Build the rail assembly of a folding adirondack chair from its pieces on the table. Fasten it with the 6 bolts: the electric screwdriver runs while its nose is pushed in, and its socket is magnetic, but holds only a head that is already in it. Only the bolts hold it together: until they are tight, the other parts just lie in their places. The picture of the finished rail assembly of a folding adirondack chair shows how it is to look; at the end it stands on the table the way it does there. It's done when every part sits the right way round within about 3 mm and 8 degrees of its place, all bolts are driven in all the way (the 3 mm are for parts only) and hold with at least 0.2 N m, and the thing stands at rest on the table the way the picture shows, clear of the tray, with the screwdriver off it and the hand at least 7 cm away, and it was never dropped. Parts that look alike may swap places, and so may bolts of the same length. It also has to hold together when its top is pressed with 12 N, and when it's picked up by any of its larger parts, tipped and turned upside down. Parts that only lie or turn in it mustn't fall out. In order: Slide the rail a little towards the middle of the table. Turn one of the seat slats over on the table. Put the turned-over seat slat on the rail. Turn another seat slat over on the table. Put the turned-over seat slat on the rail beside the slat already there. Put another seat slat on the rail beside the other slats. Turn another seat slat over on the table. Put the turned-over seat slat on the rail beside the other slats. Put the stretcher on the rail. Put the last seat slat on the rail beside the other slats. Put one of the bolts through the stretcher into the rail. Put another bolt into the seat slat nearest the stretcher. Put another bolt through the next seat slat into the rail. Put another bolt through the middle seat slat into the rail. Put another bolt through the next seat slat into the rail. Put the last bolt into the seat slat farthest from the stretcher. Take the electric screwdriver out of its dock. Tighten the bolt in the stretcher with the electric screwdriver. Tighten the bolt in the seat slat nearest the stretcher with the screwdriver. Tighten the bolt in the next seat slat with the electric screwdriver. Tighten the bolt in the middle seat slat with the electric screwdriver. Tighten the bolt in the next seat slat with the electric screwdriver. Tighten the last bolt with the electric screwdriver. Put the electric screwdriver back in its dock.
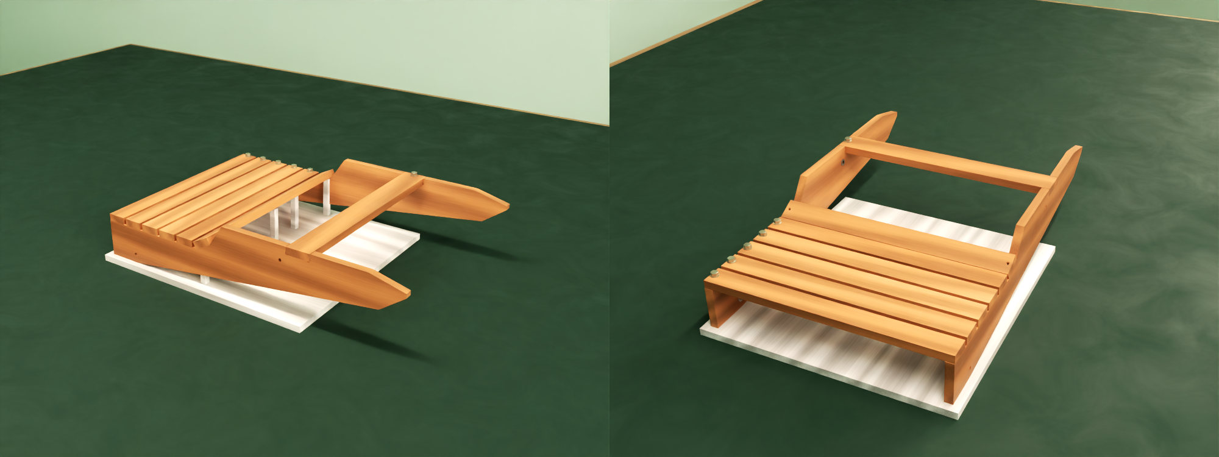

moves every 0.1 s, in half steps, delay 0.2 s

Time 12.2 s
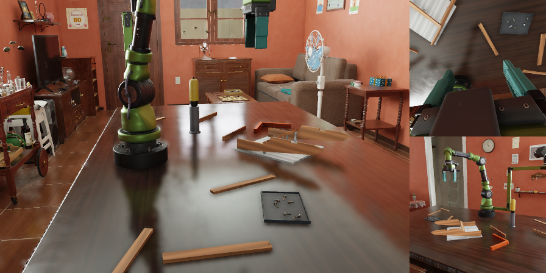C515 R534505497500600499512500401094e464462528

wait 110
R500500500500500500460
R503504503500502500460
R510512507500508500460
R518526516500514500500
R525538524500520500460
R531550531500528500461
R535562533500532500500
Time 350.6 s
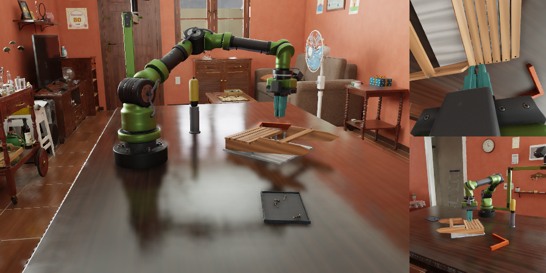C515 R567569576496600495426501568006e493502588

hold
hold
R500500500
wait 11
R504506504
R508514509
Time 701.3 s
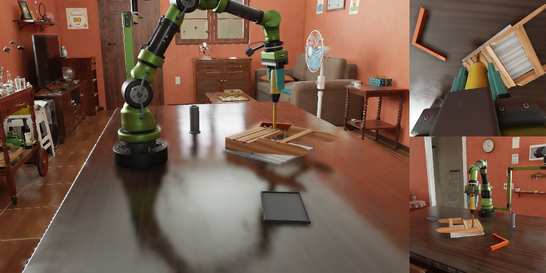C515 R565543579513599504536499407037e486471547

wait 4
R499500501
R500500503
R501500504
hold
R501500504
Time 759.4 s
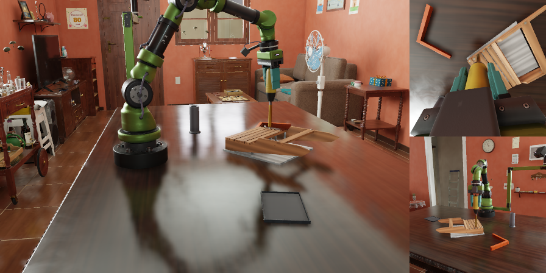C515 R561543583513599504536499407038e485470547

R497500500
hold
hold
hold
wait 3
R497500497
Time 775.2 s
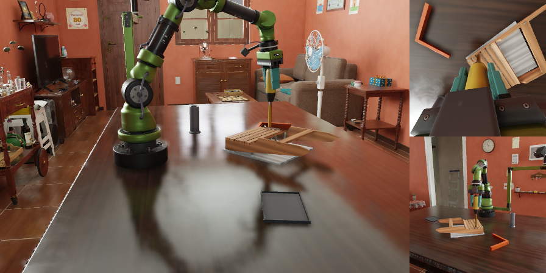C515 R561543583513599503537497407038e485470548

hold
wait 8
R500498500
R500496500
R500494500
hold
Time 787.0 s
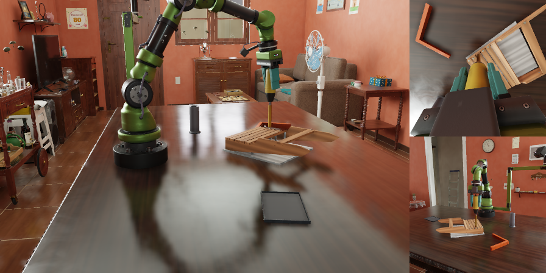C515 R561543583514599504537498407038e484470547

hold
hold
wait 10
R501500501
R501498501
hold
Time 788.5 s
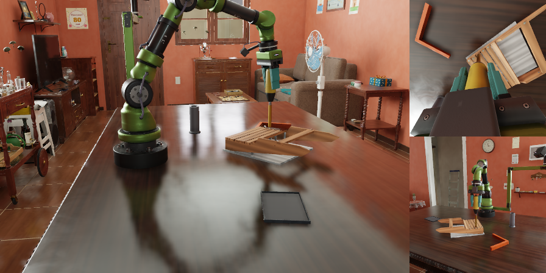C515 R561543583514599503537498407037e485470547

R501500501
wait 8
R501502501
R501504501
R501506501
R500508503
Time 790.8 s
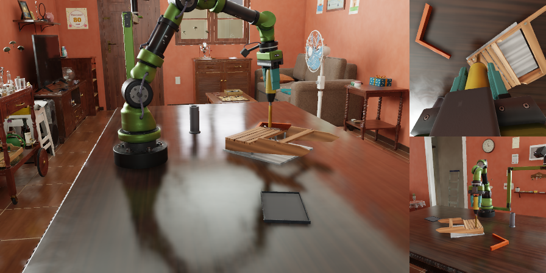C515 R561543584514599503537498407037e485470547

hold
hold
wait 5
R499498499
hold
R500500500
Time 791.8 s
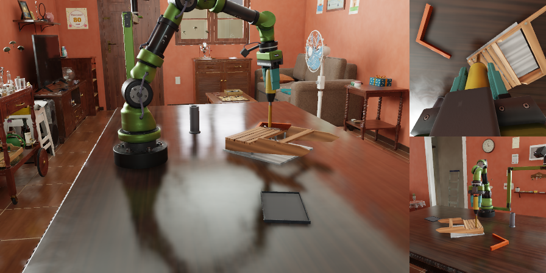C515 R561543584514599504537498407037e485470547

hold
hold
hold
hold
hold
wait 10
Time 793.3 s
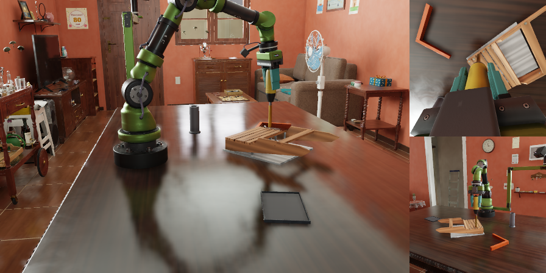C515 R561543583514599504537498407037e485470547

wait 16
R500502500
R500504500
R500508500
R500510500
hold
R499508501
hold
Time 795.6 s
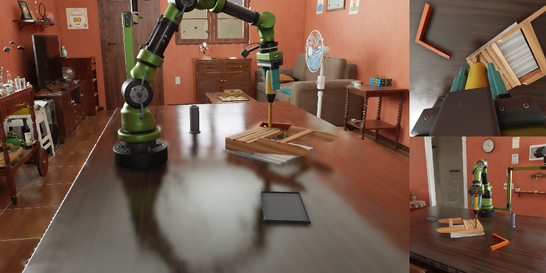C515 R561544583514599504537498407037e485470547

hold
R501508501
hold
hold
hold
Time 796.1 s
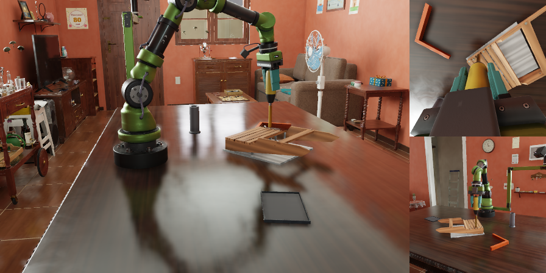C515 R561544583514599503537498407037e485470547

hold
R499508501
hold
hold
R501506501
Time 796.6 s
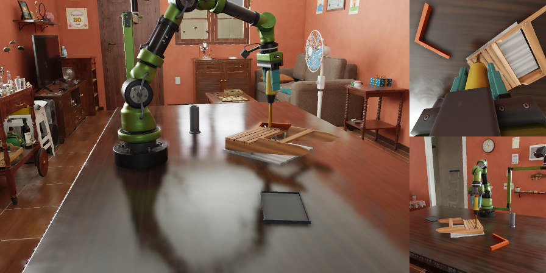C515 R561544583514599503537498407037e485470547

hold
hold
hold
R500508500
hold
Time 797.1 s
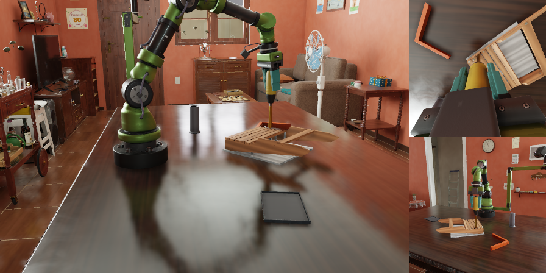C515 R562544584514599503537498407037e486470547

R500506500
hold
hold
hold
hold
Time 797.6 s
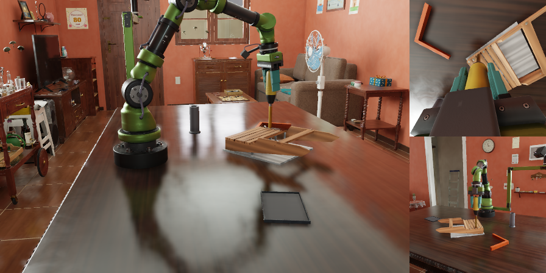C515 R562544583514599503537498407037e486470547

hold
hold
hold
R501506501
R501508501
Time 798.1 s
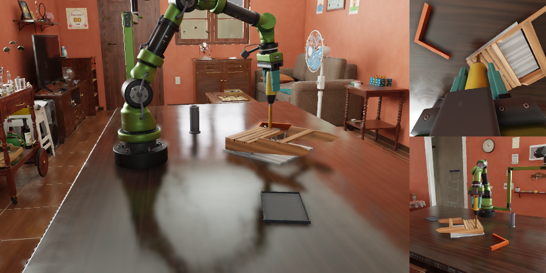C515 R562545583514599503537498407037e486470547

R500510500
hold
hold
hold
hold
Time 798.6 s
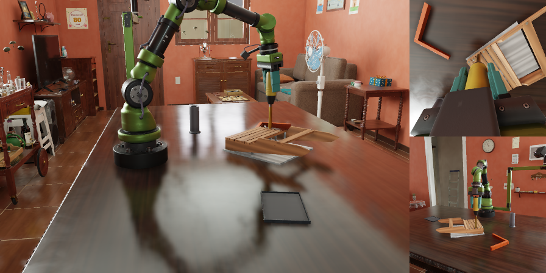C515 R562545583514599504537498407037e486470547

hold
hold
R499508501
hold
hold
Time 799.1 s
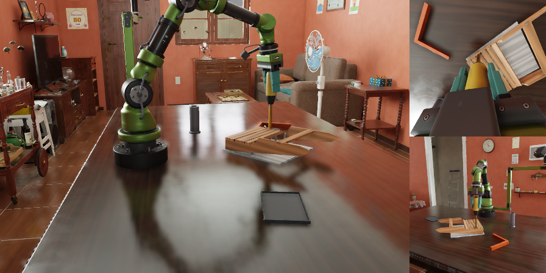C515 R562545583514599503537498407037e486470547

hold
hold
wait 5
R500506500
R500504500
R500500500
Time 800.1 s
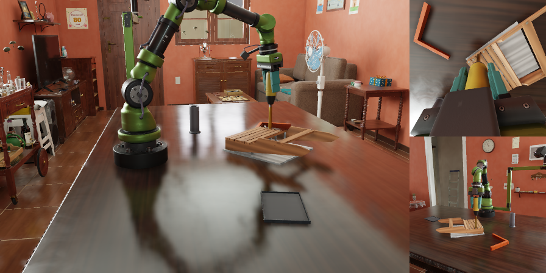C515 R561545583514599503537498407038e486470547

R500498500
R500498500
hold
hold
hold
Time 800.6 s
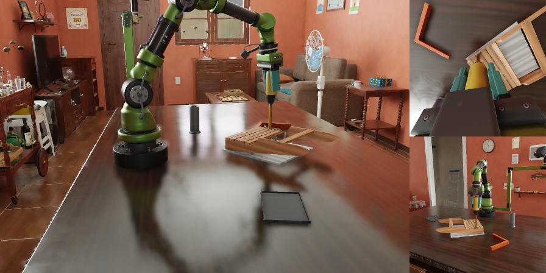C515 R561544583514599504537498407038e485470547

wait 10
R497500497503500497500
R490500493507500493500
R484502485513500488500
R475504476521500481500
R470506470526500478500
R467508470526500478500
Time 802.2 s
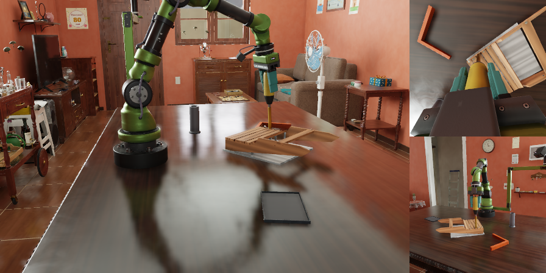C515 R558545580524596514537504407038e476465542

R469510472525500480500
R471510475523500481500
R480506481518500487500
R491496490
R500482500497498506500
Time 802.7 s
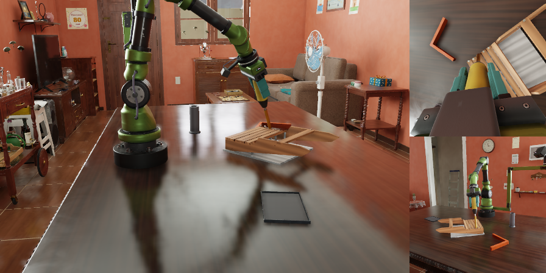C515 R551547572543584534539517409038e460461536

R509472513490498509500
R516472526482500516500
R522478539478500520500
R526486546475500523500
R531488548474500524500
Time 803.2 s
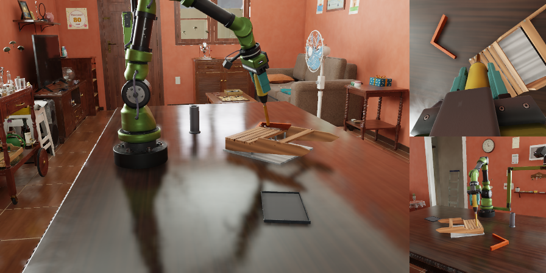C515 R553542577531592524538511408038e467462538

R528490542475500520500
R520490533482500516500
R512492522488500511500
R507496510
hold
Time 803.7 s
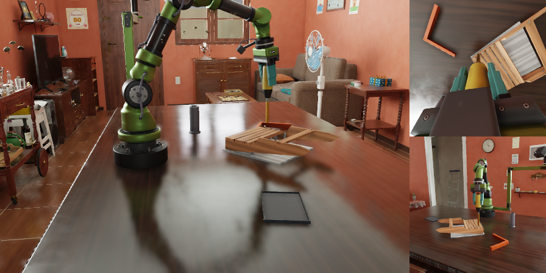C515 R559540587514599504537499407038e484470547

R500498500
hold
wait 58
R497500500
R494504500
R492506500
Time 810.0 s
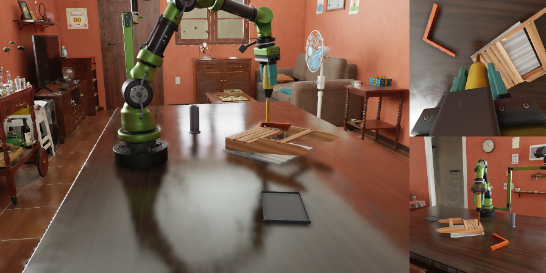C515 R559540588514599504537498407038e485470547

R490508501
R493508501
R497506500
R499502499
hold
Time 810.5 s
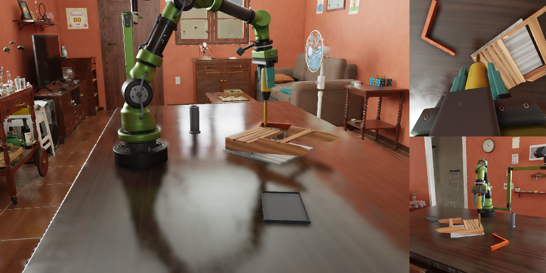C515 R558542588514599504537499407038e484469547

R500500500
hold
hold
hold
hold
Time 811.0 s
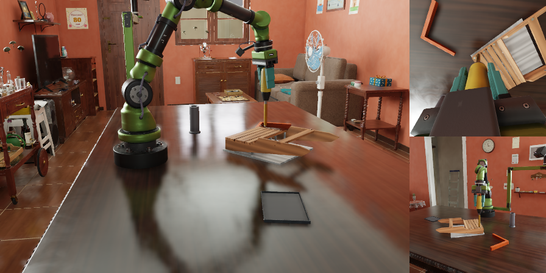C515 R558542588514599504537498407038e484469547

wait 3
R499502499
R497502497
R497502497
R497502497
R497502497
hold
hold
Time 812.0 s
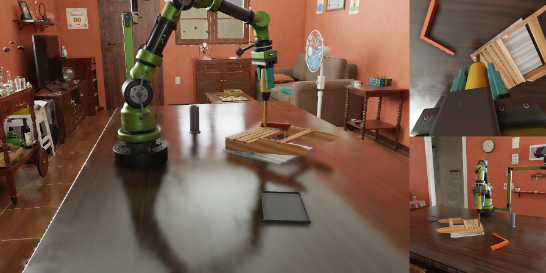C515 R557543587514599504537498407038e483469546

hold
hold
hold
hold
hold
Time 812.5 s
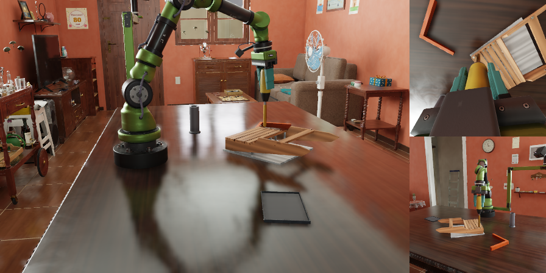C515 R557543587514599504537498407038e483469546

hold
hold
hold
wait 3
R499498501
R500500503
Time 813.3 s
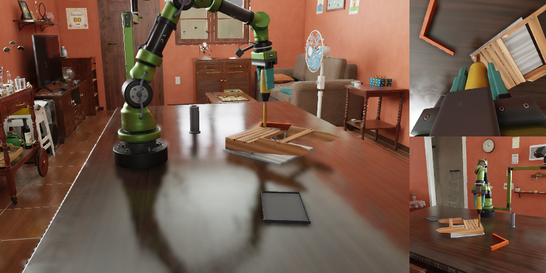C515 R557543587514599504537498407038e483469546

hold
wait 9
R500504500
R500506500
R500510500
R500510500
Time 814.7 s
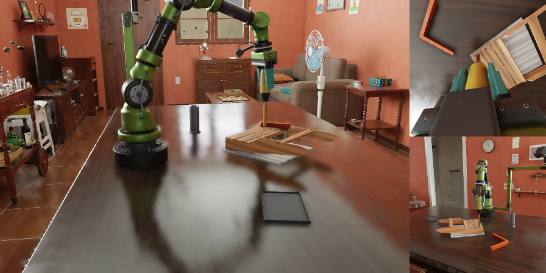C515 R557543587514599504537498407038e483469547

hold
R500508500
hold
hold
R500508500
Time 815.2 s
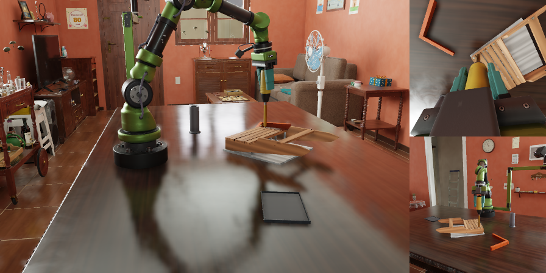C515 R557544587514599504537498407038e483469547

hold
hold
hold
hold
hold
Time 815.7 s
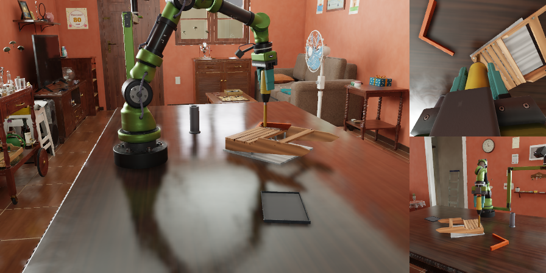C515 R557544587514599504537498407038e483469547

hold
hold
hold
R499508499
hold
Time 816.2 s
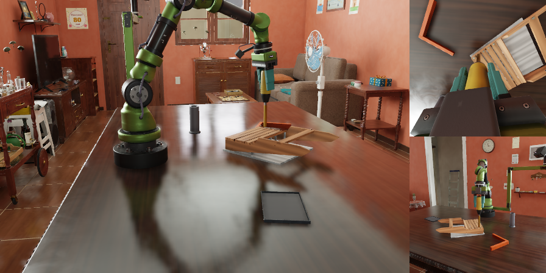C515 R557544587514599504537498407038e483469547

R500508500
hold
hold
hold
hold
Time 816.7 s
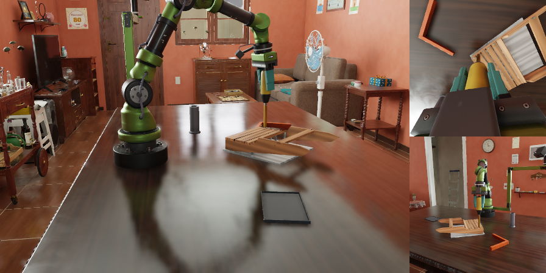C515 R557544587514599504537498407038e484469547

hold
hold
hold
hold
hold
